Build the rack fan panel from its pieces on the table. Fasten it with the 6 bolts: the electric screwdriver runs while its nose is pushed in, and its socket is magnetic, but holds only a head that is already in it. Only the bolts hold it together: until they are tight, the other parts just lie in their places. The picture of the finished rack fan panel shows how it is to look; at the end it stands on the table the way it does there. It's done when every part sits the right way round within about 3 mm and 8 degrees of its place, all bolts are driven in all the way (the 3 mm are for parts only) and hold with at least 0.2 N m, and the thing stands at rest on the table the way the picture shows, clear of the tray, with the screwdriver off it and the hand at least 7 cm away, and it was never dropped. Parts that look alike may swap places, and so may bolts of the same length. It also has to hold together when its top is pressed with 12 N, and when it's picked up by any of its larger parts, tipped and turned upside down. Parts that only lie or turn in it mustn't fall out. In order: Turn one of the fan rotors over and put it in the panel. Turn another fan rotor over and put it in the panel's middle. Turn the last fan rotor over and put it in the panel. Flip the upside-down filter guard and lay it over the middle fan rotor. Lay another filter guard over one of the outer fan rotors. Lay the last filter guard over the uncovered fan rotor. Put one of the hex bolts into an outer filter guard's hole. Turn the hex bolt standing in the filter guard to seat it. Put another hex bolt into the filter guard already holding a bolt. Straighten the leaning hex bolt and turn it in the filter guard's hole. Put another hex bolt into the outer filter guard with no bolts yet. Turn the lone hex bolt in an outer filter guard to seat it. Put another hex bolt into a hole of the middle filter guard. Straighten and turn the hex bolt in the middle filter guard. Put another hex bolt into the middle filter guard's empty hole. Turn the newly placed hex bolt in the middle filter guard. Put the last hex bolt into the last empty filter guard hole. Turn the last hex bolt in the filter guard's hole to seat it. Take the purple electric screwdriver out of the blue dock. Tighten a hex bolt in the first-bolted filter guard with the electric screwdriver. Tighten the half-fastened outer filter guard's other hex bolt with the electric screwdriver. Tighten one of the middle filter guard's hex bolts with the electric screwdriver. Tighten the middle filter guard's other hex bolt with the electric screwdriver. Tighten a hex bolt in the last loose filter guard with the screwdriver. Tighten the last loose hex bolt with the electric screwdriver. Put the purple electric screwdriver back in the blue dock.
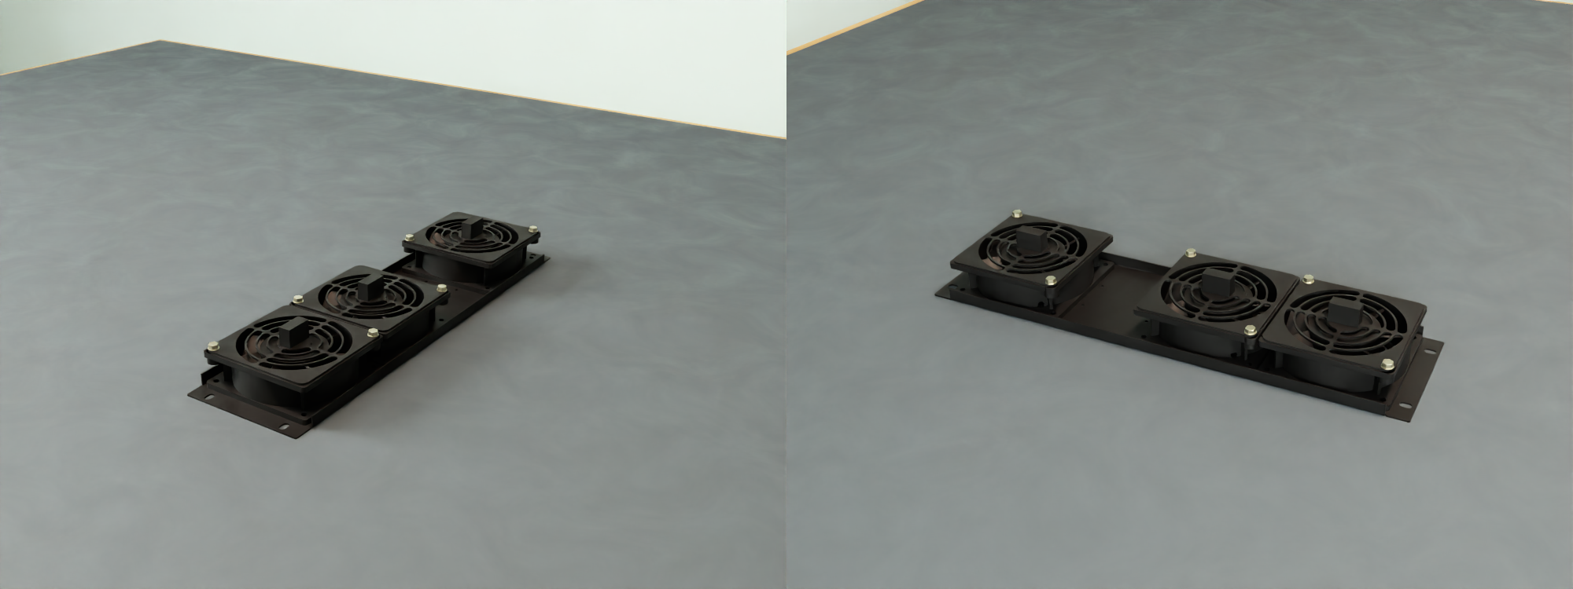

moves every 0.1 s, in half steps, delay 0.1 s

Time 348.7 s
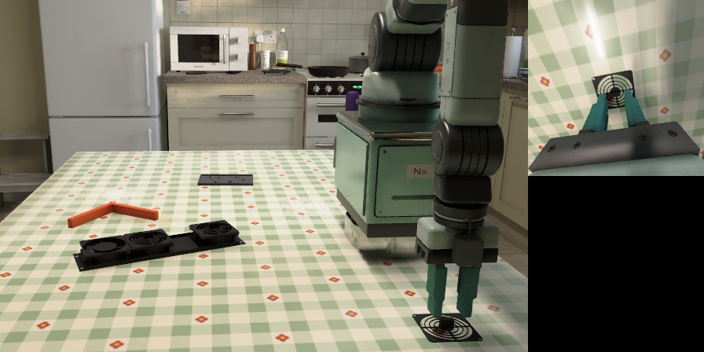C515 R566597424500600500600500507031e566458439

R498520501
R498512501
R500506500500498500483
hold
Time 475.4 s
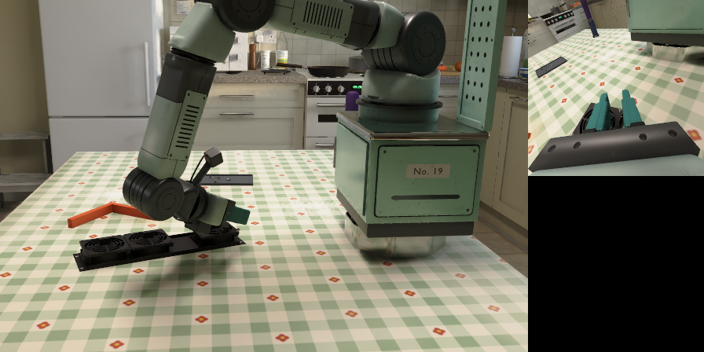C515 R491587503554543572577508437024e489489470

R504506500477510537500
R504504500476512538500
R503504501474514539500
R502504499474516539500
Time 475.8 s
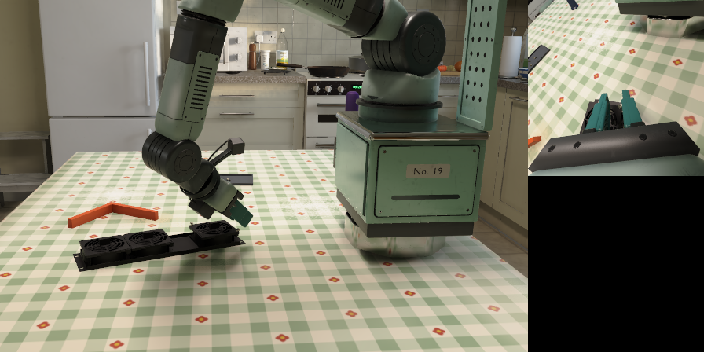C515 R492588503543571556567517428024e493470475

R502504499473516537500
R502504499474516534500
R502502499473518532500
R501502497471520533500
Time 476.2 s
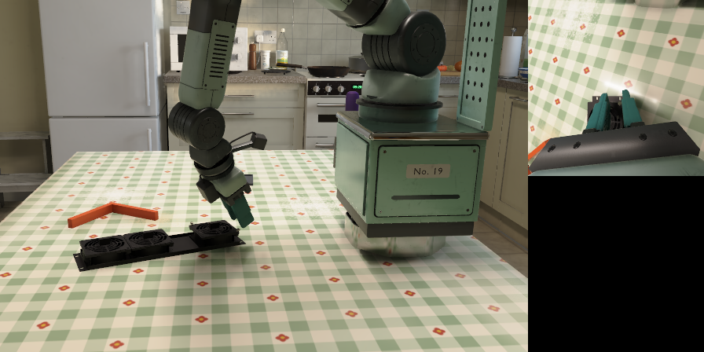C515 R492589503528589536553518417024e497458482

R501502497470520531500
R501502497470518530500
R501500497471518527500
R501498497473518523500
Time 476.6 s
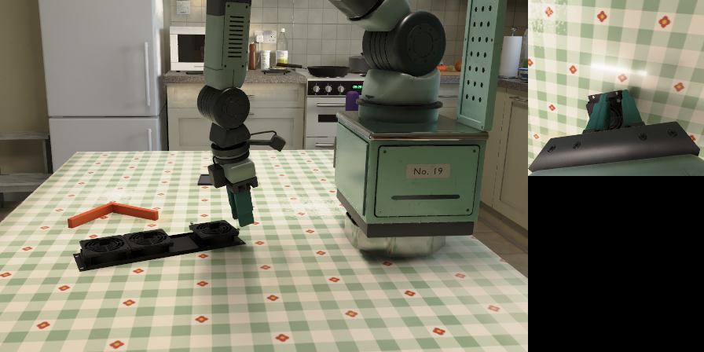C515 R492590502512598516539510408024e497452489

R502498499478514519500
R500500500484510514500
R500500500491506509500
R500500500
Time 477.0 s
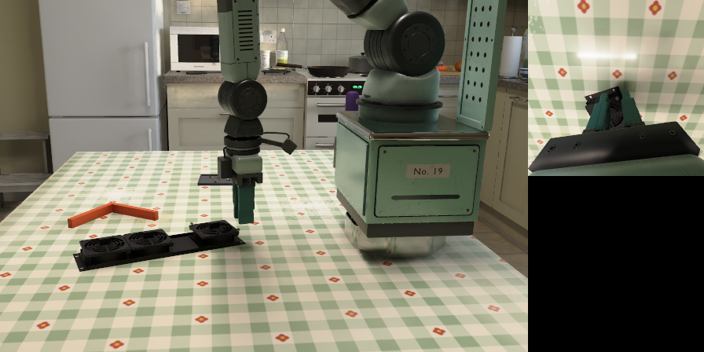C515 R492589502501600501529501404024e497449500

hold
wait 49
R500500500500500500488
R502504499500506500500
R502508499500516500500
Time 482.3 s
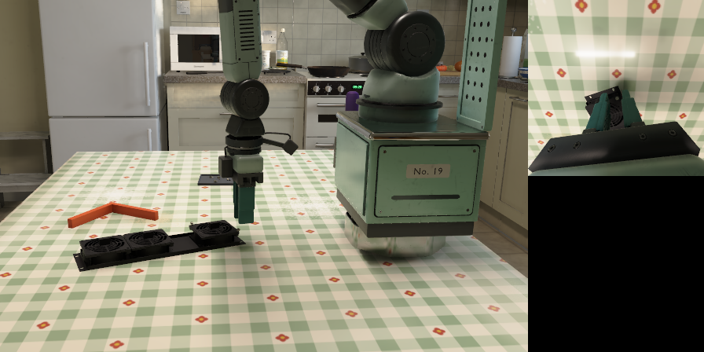C515 R492589502500600500528500404023e496449501

R503514497500526500500
R503520497498530501500
R501520497498524501500
R500514500
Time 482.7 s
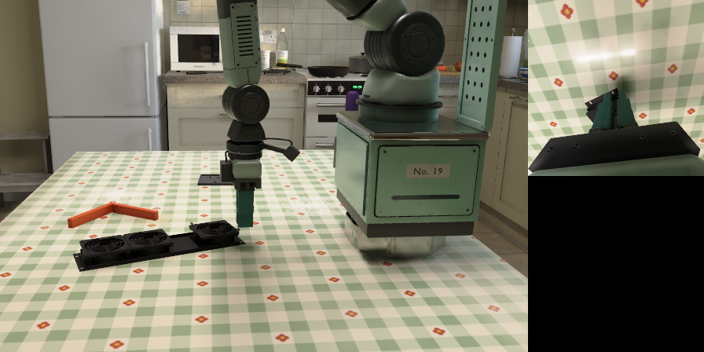C515 R493592502500600500513500401012e494452501

R499508498500504500500
R500504500500502500488
R500500500500500500500
hold
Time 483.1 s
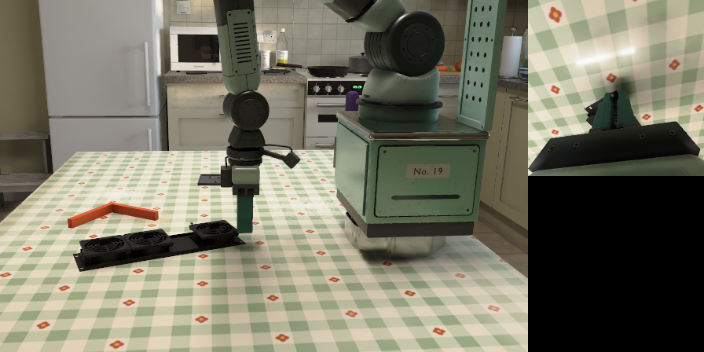C515 R493594502499600500507500400012e493454501

hold
hold
hold
hold
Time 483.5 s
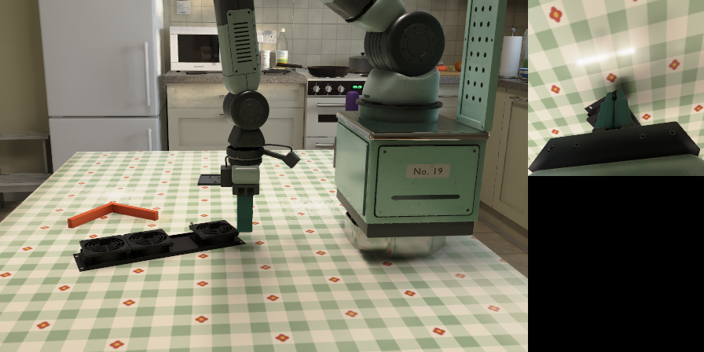C515 R493594502500600500507500400006e493454501

hold
hold
hold
hold
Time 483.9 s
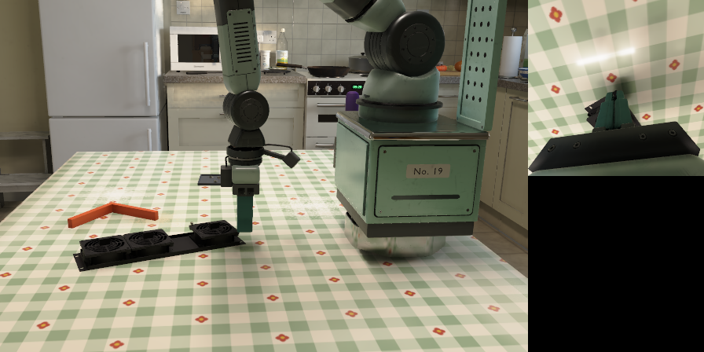C515 R493594502500600500507500400006e493454501

R500500500501500497500
R500500500501500493500
R500498500500500487500
R500496500501500478500
R500496500503500472500
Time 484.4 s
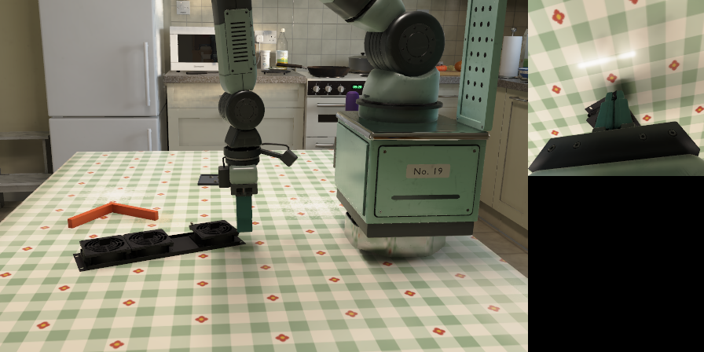C515 R493594502505600500507500400006e492454502

R500496500502500471500
R498496501502500471500
R498496501502500471500
R497496499502500471500
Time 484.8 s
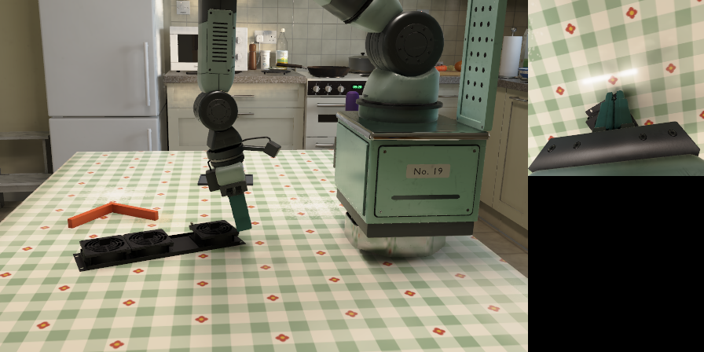C515 R493593502526597502507500400006e490456507

R499496498502500471500
R497496499502500471500
R497494499502500471500
R498494501503500472500
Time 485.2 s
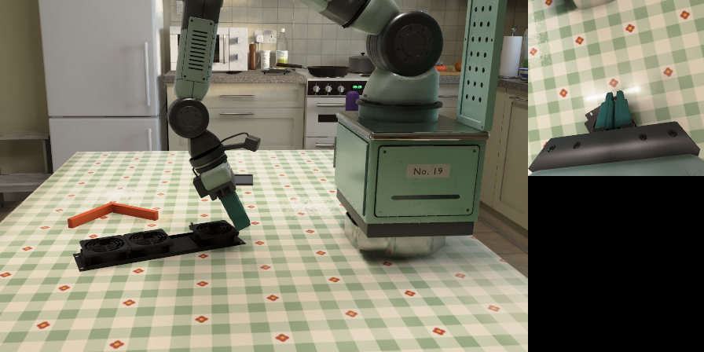C515 R492592501546589503507500400006e486462510

R498494501502500475500
R498494501501500478500
R500494500500500487500
R500496500502500495500
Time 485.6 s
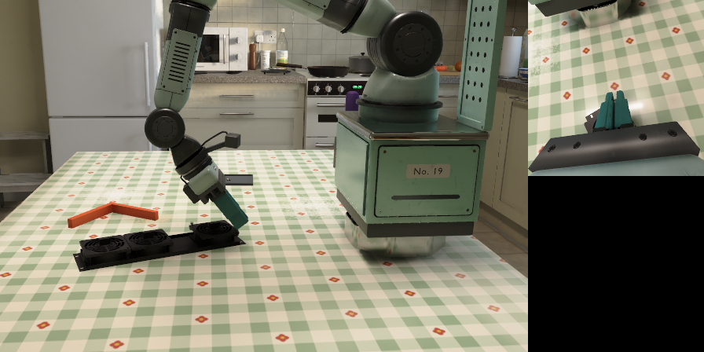C515 R492591502562579504507499400006e483468511

hold
hold
hold
hold
Re501498484
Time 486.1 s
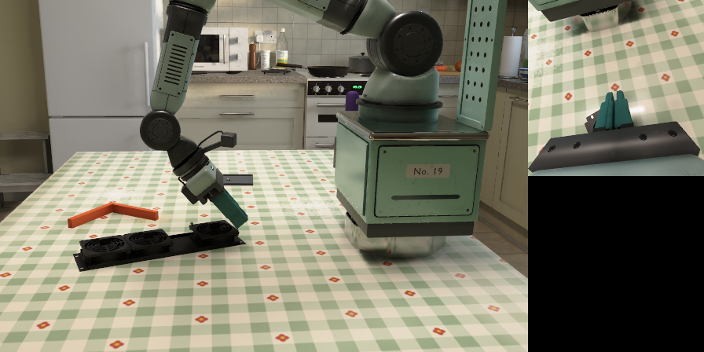C515 R492590502564577505507500400006e483469510

hold
hold
R500500500
hold
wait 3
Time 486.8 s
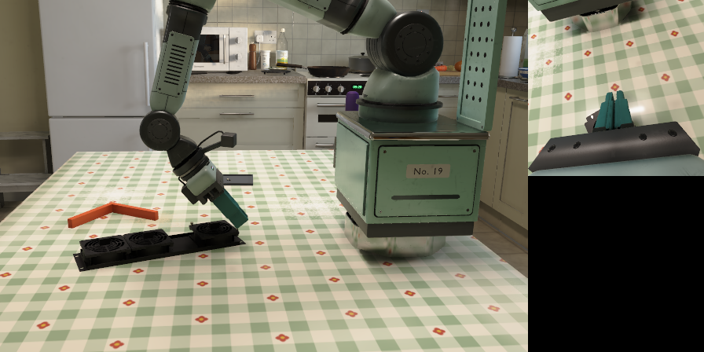C515 R492590501564577505507500400006e483469508

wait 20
R500502500
R500504500
R500504500
R500504500
R498506501
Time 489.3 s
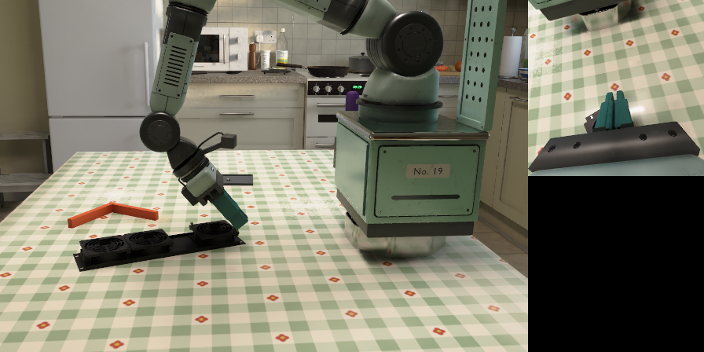C515 R492591501564577505507500400006e483469508

hold
R499504498
R499504498
R500500500
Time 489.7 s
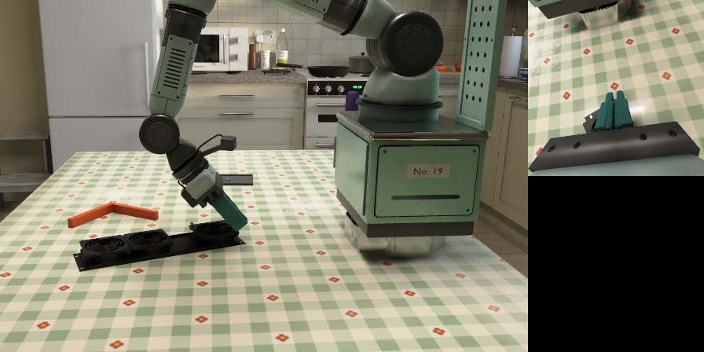C515 R492592501564577505507500400006e482470508

hold
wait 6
R498502501
hold
hold
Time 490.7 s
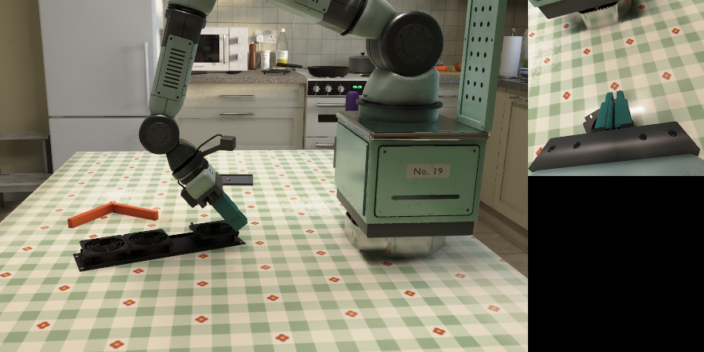C515 R491592502564577505507500400006e482470508

R501502497
hold
R504502498
hold
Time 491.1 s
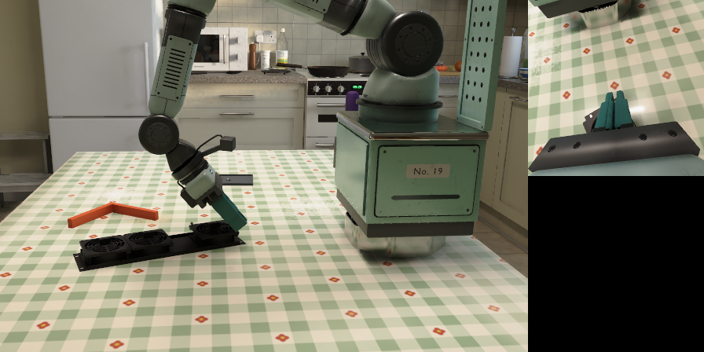C515 R491592501563577505507501400006e482470508

R504502500
R503502501
hold
R501502502
hold
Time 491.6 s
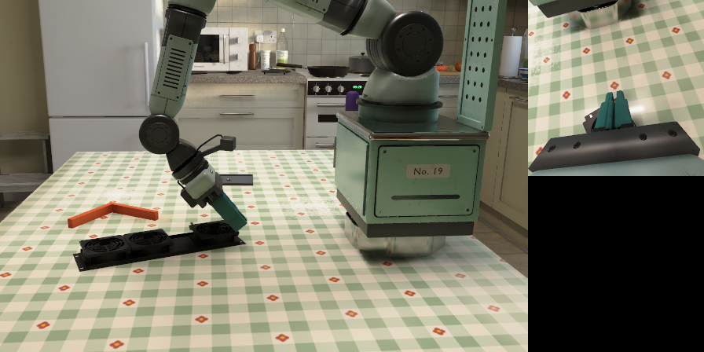C515 R491592501564577504507500400006e482471508

R503502501
hold
hold
hold
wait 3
